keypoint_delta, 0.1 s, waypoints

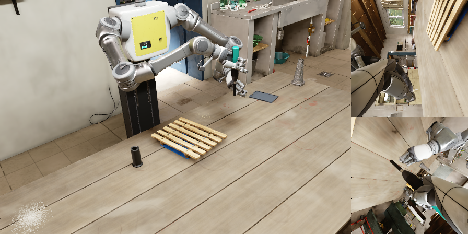R 274 517 1268, 84 24 -49, 34 47 82, 0, tips 25 83 120, 25 77 90, 6 49 77, -12 46 76. L 295 702 1384, 67 57 -47, 42 23 88, 0, tips 19 -45 122, 20 -57 123, 7 -49 67, -11 -46 60. Base. Camera 876, -4 50 87, 100 7 0

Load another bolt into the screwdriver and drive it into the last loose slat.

R520499520494501492496501491t503513489i500497497m500500497r500501498 L501509508505479483496479478t500493497i501505497m500500500r500501501 B499500500
